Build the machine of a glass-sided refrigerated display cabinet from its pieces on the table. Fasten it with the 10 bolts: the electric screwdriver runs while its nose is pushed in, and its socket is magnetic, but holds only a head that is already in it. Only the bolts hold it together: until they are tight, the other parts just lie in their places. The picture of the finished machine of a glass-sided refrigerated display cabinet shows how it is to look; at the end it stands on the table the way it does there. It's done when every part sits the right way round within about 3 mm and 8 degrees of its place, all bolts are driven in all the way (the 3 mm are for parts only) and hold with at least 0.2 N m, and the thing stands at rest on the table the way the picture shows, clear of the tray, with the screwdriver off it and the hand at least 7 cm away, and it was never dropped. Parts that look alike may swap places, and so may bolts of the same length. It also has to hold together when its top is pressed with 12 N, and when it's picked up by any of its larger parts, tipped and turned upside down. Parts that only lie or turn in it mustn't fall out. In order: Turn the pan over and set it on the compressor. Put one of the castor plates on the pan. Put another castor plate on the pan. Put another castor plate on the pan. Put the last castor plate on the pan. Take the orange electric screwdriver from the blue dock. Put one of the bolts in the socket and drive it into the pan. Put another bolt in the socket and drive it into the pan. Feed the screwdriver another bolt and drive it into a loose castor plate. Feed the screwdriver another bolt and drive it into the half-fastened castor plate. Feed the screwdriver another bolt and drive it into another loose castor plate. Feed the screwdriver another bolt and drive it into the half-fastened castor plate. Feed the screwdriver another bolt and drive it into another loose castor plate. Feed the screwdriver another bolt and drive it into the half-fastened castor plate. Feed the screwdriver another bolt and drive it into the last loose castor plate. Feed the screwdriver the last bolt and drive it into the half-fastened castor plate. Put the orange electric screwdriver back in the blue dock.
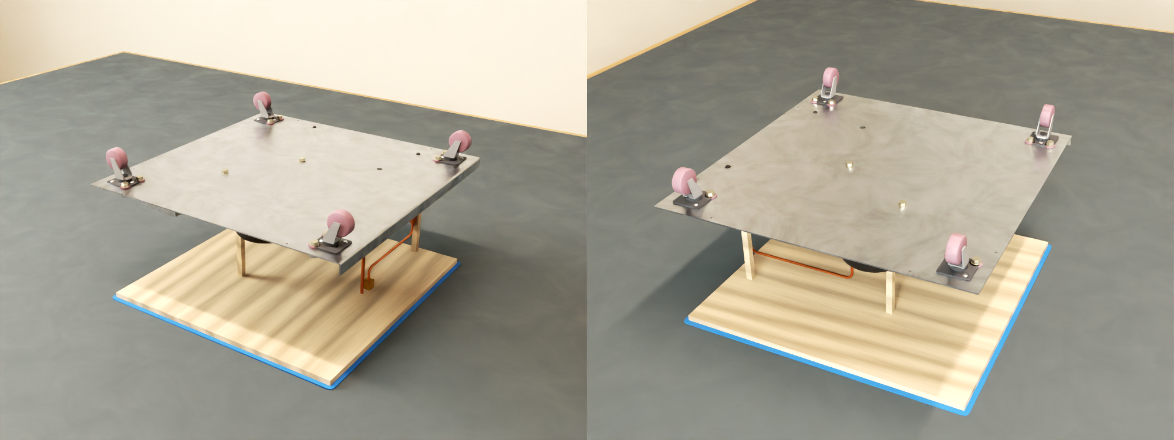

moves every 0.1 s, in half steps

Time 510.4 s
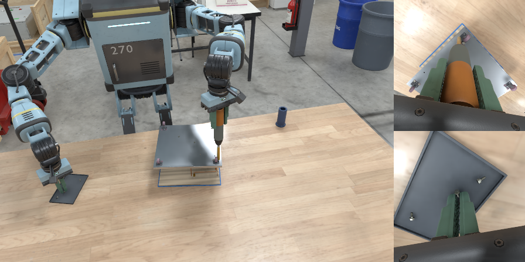C538 R360729451500600501420500439002e325638509 L513659458500600500416500446034e529606534

L498456500
L498460500
L500464500
L500470500
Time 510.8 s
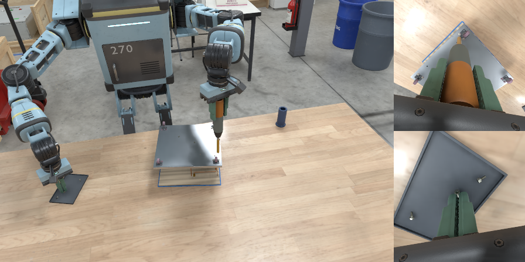C538 R360729451500600501420500439002e326638509 L513651459500600500416500446034e528602534

R500498502 L500478500
R500492502 L500488500
R500482500
R500474500
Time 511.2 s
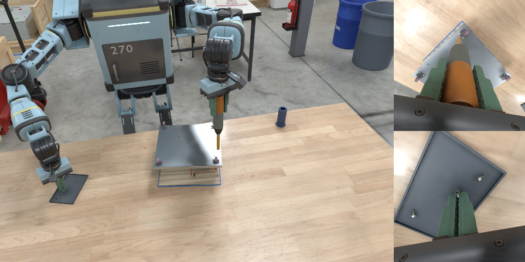C538 R360728451500600501420500439002e325637509 L513648459500600500416500446034e527601534

R500468500
R498470500
R498480500
R500488502
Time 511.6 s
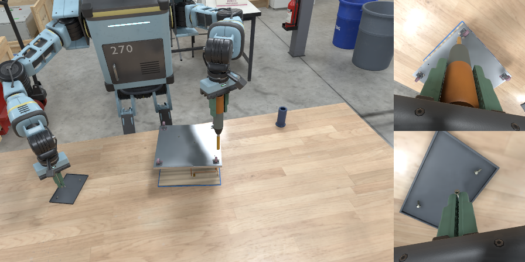C538 R360721451500600501420500439002e322634509 L513648459500600500416500446034e527601534

hold
hold
hold
hold
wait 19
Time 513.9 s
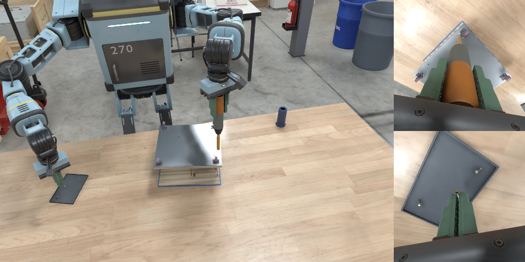C538 R360721451500600501420500439002e322634509 L513648459500600500416500446034e527601534

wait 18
R502500502500498498500 L496496501
R509498507499496496500 L488492504500500502500
R519494515497492492500 L475486508501500504500
R537488524495484485500e479490510 L458486515502500510500
